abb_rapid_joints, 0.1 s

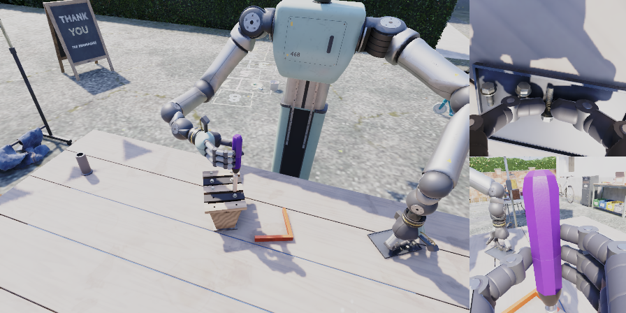R joints 14 33 -4 91 -64 26 115, 573 -140 291, 34 94 1, 94 -34 2, 22, tips 0 -21 145, 23 18 146, 0 18 146, -23 18 146. L joints 71 50 -106 72 -64 -7 -119, 498 436 5, -8 11 -99, 59 -80 -14, 4, tips 0 12 128, 23 -103 129, 0 -10 131, -23 -103 129. Torso joints 805. Base. Camera 1213 66 807, -75 -24 -61, -33 94 3
T_ROB_R: MoveAbsJ [14.5,32.9,-4.1,90.5,-64.1,26.4,114.6], vmax, fine, tool0;
T_ROB_R: g_MoveTo 21.5;
T_ROB_R: Set_thumb [0.0,-21.5,144.7];
T_ROB_R: Set_index [23.0,18.1,145.8];
T_ROB_R: Set_middle [0.0,17.7,146.3];
T_ROB_R: Set_ring [-23.0,17.7,146.4];
T_ROB_L: MoveAbsJ [70.8,49.8,-106.4,72.5,-63.5,-6.8,-119.4], vmax, fine, tool0;
T_ROB_L: g_MoveTo 4.3;
T_ROB_L: Set_thumb [0.0,12.0,128.5];
T_ROB_L: Set_index [23.0,-102.5,129.3];
T_ROB_L: Set_middle [0.0,-10.0,130.6];
T_ROB_L: Set_ring [-23.0,-102.6,129.2];
Set_torso [805.4];
Set_base [0.0,0.0,0.0];

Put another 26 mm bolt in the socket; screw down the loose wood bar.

T_ROB_R: MoveAbsJ [14.5,32.9,-4.1,90.6,-64.0,26.5,114.7], vmax, fine, tool0;
T_ROB_R: g_MoveTo 6.6;
T_ROB_R: Set_thumb [0.0,9.1,129.8];
T_ROB_R: Set_index [23.0,0.3,138.9];
T_ROB_R: Set_middle [0.0,-0.8,139.2];
T_ROB_R: Set_ring [-23.0,-0.7,138.8];
T_ROB_L: MoveAbsJ [70.6,49.8,-106.5,72.3,-63.3,-6.8,-119.5], vmax, fine, tool0;
T_ROB_L: g_MoveTo 4.9;
T_ROB_L: Set_thumb [0.0,12.7,128.9];
T_ROB_L: Set_index [23.0,-103.0,129.2];
T_ROB_L: Set_middle [0.0,-10.0,130.7];
T_ROB_L: Set_ring [-23.0,-103.0,129.1];
Set_base [-0.2,0.0,0.0];
